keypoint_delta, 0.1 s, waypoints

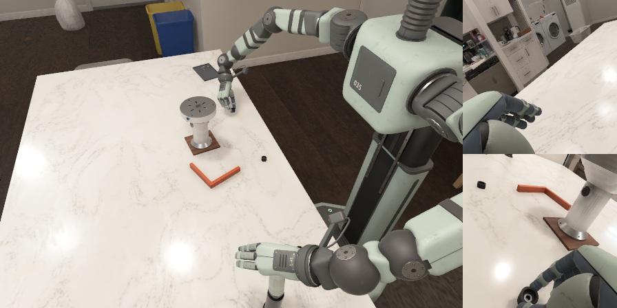R -1 825 1120, 37 91 -21, -48 0 -88, 8, tips 13 24 105, 13 53 105, 6 37 56, -8 35 50. L 63 585 309, -13 89 44, 98 17 -7, 81, tips 13 9 104, 18 -86 105, 4 -88 105, -10 -88 102. Base. Camera 1613, 0 70 71, 100 1 0

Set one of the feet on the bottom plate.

R499487499495501493503501507t500506498i501493498m500500500r500500500 L500500499500500501500500501t500501500i500498500m500500500r500500500 B500500500
